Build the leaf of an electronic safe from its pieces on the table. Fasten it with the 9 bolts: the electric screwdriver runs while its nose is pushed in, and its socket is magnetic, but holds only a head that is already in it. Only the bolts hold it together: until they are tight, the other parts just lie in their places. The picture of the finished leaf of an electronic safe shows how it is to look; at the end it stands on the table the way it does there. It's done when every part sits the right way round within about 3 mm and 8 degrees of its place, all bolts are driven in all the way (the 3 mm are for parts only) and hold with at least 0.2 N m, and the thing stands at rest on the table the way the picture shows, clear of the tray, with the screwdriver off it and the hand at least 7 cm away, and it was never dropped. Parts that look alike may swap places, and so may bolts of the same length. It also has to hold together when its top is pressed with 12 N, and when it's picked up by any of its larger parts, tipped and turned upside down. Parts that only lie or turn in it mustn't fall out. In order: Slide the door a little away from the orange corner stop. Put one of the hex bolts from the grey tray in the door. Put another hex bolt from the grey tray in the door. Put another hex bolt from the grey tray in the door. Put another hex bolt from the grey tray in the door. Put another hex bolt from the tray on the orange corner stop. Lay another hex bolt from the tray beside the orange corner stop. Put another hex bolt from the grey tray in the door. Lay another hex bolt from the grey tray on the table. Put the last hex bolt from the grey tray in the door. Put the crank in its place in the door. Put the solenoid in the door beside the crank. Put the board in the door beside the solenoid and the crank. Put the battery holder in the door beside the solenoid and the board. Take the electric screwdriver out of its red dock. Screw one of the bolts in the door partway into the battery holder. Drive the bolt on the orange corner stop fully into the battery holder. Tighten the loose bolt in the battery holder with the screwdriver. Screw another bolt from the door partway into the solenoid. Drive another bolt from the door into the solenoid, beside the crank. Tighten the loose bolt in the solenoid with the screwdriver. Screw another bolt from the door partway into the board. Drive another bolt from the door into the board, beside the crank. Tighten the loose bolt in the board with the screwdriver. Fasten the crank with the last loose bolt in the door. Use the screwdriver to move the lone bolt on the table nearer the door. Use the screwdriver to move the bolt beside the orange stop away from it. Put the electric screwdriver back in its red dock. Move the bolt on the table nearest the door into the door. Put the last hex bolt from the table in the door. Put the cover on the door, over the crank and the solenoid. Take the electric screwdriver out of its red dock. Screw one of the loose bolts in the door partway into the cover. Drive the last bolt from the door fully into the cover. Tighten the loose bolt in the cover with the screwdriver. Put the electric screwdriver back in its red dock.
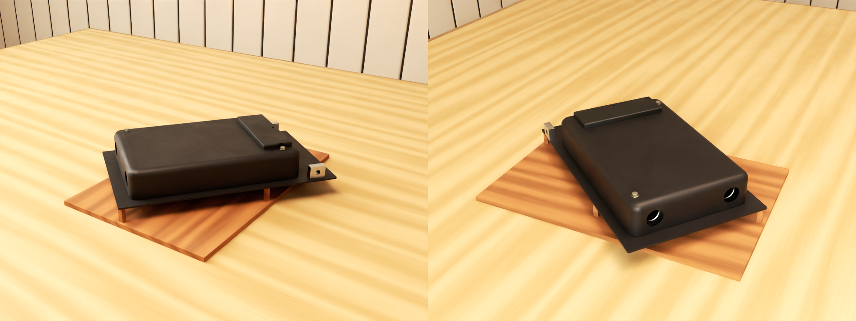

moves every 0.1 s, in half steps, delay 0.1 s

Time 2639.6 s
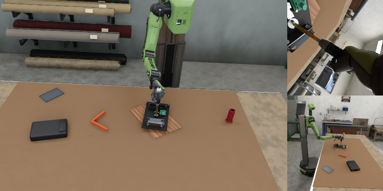C537 R523747568447507415585506447000t535564603i520538567m506537566r490536559e517743693

R501488502m499510494
hold
hold
hold
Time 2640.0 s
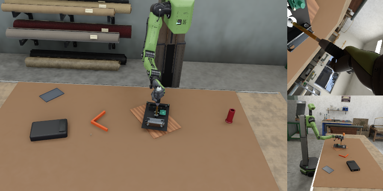C537 R523746568447506415585505447000t535564603i520538567m505537566r491536559e516743693

R500498500
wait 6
Rm500510494
hold
hold
hold
hold
hold
Rr499508494
R502494503
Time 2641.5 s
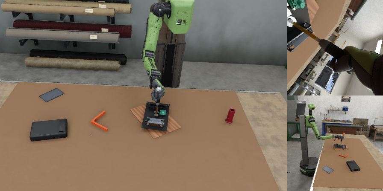C537 R523746568447507416585505447000t535564603i520538567m505537566r491536559e516743693

R504488502500500500500
R503486500
R503484500
hold
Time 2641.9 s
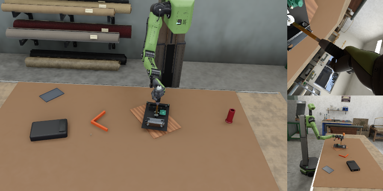C537 R523744568447506416585505447000t535564603i520538567m505537566r490536560e516743693

hold
hold
hold
R501498502m501510494
hold
hold
hold
hold
Rm499510493
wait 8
Rm500511494
hold
hold
hold
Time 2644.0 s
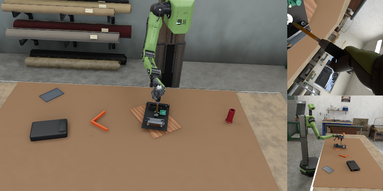C537 R523743568447506416585505447000t535564603i520538567m506537566r490536559e516743693

hold
hold
hold
hold
hold
hold
hold
hold
Rm500510494
hold
hold
hold
hold
hold
hold
hold
hold
hold
hold
hold
hold
hold
hold
Rr499507493
hold
hold
hold
hold
hold
Rr499508494
hold
hold
hold
Rm499510493
Ri500506491
hold
hold
hold
hold
Rr500508494
hold
Rm500511494
hold
hold
hold
Rm501510494
hold
hold
hold
hold
hold
hold
Ri501507491m499510494
hold
hold
hold
hold
hold
hold
hold
hold
hold
hold
hold
hold
hold
Rm500510494
Rr499508494
hold
hold
hold
hold
hold
hold
hold
hold
hold
hold
hold
hold
hold
hold
hold
hold
hold
Rm501510494
hold
hold
hold
hold
Rm499510494
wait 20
R501494502m500510493r500507493
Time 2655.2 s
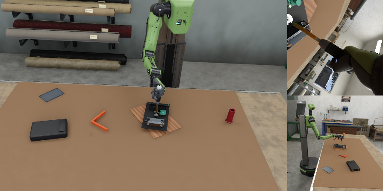C537 R523743568447506416585505447000t535564603i520538567m505537566r490536560e516743693

R504474502
R501452504500502500500
R475452504500504500500
R441470502503508500500
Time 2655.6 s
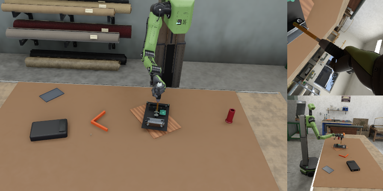C537 R522736568446506416584505446000t535564603i520538567m506537566r491535559e514742692

R413498501504510499500r499508494
R398516502503510498500
R394526506502510499500m500511494
R394520506503510500500
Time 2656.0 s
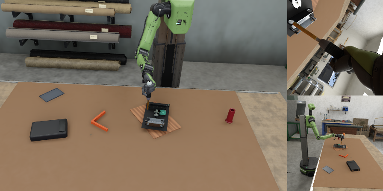C537 R502738569440508420580506441000t535564603i520538567m506537566r490536559e500738693

R395514508503510500500
R396508509502510499500
R397504511502508499500
R399498510502508499500
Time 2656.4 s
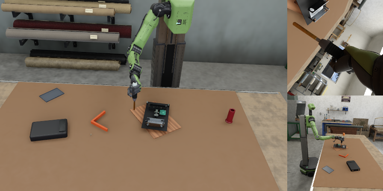C537 R482740570436508424577506436000t535564603i520538567m506537566r490536559e490734695

R399494510502510499500
R400488511500510500500i500507491
R399480512500508500500
R397476516500508500500
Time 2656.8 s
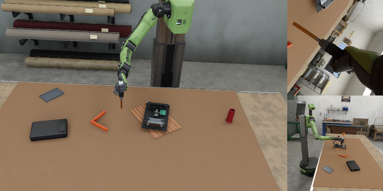C537 R458738573431508428572506431000t535564603i520538567m506537566r490536559e477725696

R395470520500508500500r499508494
R397466524500508500500
R404458526500508500500
R407452526500506500500
